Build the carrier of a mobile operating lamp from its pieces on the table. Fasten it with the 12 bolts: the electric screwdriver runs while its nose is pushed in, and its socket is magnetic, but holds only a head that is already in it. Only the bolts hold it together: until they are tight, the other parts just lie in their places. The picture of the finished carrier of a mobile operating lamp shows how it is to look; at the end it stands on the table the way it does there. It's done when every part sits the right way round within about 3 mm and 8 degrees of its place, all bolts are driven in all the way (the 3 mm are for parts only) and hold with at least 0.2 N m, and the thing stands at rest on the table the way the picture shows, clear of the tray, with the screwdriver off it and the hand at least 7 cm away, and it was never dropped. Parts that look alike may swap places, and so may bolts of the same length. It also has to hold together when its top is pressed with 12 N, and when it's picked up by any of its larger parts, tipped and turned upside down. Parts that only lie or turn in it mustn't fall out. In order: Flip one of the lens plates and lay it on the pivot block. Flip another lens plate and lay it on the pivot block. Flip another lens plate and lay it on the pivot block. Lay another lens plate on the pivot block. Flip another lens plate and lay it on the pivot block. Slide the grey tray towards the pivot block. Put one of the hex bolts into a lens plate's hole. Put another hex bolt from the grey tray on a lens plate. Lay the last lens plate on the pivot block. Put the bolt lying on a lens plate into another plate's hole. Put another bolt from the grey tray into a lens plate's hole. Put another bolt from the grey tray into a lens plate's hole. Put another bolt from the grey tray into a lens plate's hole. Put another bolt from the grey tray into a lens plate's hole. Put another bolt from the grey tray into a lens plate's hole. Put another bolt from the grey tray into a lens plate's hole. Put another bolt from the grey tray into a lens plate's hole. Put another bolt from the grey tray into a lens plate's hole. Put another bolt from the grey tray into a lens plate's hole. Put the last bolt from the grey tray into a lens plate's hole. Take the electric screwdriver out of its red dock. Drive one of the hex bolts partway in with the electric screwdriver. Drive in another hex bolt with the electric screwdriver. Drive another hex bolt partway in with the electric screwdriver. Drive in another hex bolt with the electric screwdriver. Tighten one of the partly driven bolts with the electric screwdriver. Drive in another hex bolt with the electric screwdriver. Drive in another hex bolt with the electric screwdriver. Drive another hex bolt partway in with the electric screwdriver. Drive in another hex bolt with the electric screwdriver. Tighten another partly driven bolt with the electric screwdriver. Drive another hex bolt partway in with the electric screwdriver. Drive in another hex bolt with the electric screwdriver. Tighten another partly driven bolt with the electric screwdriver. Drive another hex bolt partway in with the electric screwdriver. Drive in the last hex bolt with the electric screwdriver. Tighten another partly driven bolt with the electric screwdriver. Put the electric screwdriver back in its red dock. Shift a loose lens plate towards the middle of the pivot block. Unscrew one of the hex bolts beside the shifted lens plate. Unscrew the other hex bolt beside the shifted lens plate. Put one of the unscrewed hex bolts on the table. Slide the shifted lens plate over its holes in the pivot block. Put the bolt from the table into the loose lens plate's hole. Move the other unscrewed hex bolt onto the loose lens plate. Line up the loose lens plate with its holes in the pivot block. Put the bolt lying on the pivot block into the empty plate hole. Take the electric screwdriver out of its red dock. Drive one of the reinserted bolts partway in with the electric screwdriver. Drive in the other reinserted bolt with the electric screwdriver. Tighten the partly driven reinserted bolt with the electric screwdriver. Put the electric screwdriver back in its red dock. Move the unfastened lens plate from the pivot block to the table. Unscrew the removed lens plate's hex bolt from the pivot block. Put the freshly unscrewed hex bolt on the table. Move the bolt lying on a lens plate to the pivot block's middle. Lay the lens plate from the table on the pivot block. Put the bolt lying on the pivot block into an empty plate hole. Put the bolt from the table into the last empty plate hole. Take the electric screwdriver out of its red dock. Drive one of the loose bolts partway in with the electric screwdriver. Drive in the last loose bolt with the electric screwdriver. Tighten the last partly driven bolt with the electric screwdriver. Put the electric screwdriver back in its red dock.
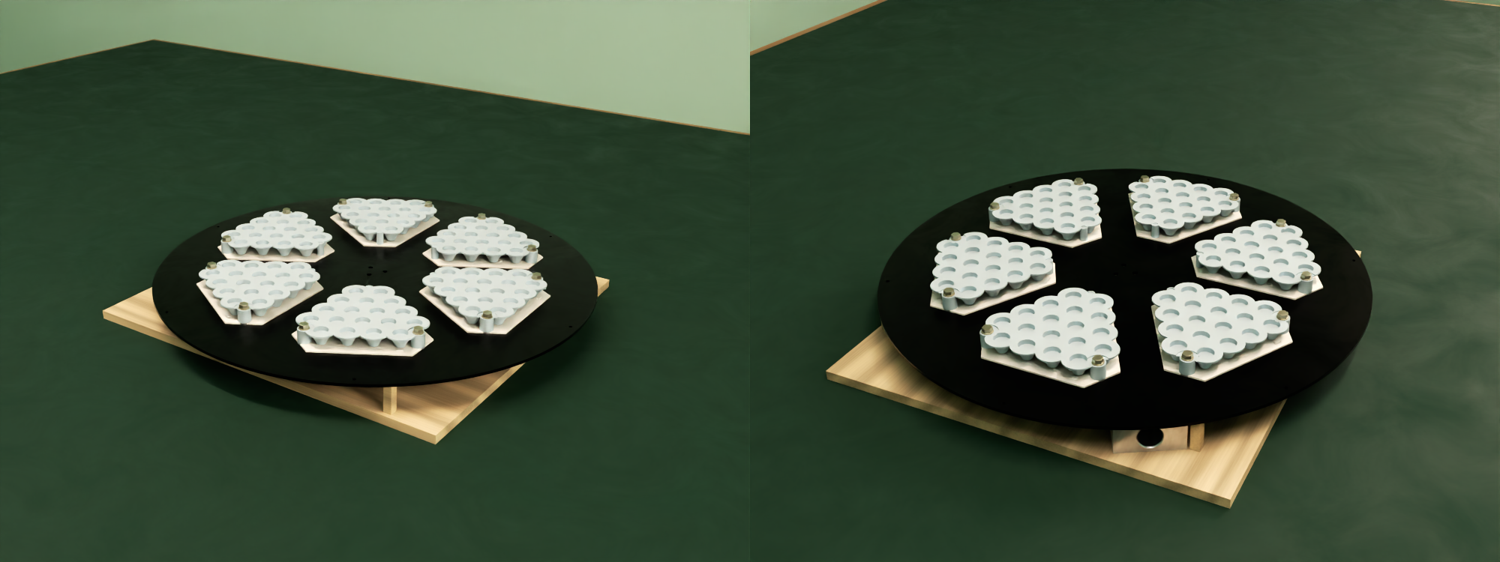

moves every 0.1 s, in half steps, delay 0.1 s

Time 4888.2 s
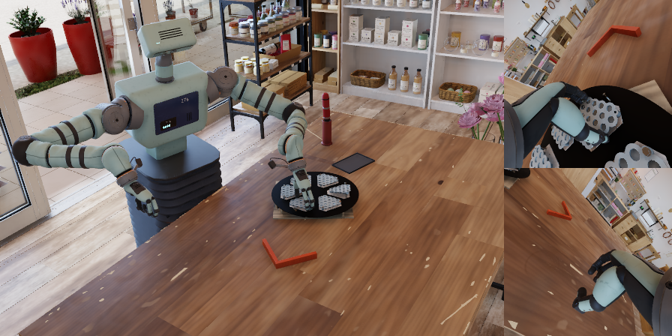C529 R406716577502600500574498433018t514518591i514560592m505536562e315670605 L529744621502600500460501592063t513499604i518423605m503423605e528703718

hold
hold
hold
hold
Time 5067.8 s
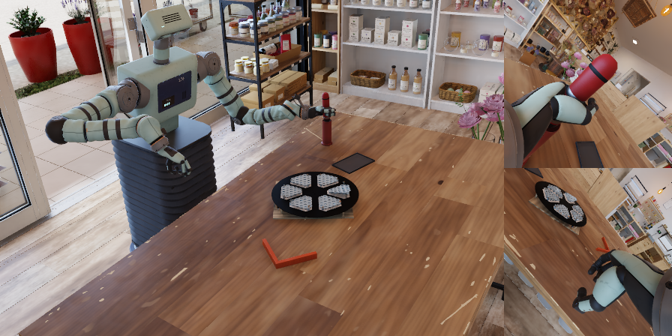C529 R423716634502600500587498451018t514518591i514560592m505536562e328670641 L572718742553500416416493447000t529449588i517469562m505468562e473739809

L497496503t500498499m500497488
L497492503t500497499i501492488m501496489
L499484504t500496497i501491488m501495489
L497470503t500495497i501490487m501495488
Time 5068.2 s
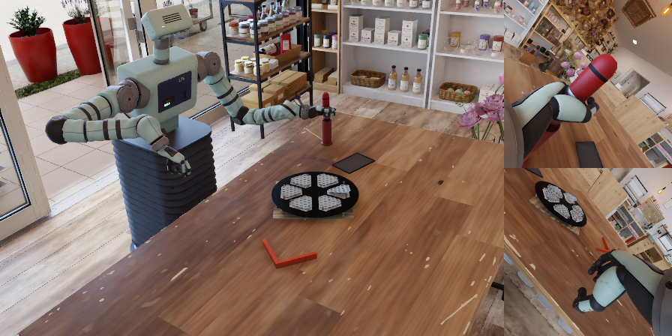C529 R424716634502600500587498451018t514518591i514560592m505536562e328670641 L572717743553500415416493447000t529448587i517469561m505469561e474738809

L496458501t500495497m500494487e520488506
L499444501t499495497
L500432500t499495497i501490487m500493487
L500430503m500492486e534480500
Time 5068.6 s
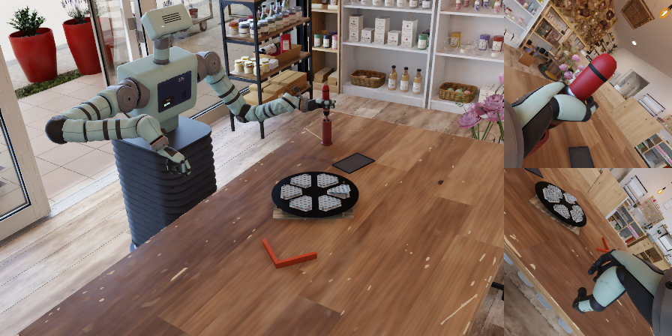C529 R423716634502600500587498451018t514518591i514560592m505536562e328670641 L572706743554500416416493447000t529446586i517469561m505469560e479736810

L499428504t499495497
L499426501i501491486
L497424497t499495496m500492486e538474491
L487434490500506500500
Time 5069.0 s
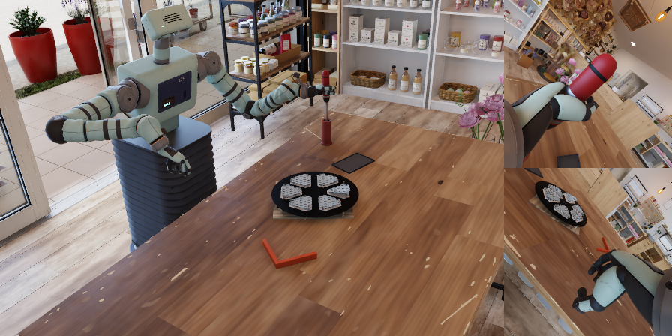C529 R423716634502600500587498451018t514518591i514560592m505536562e328670641 L572690742554500416416493447000t529446586i517469560m504469559e486731809

L472448480500514500500
L451466467501522499500t499495497m501492486
L434482455501530499500i501491486e505492517
L424494445500536500500
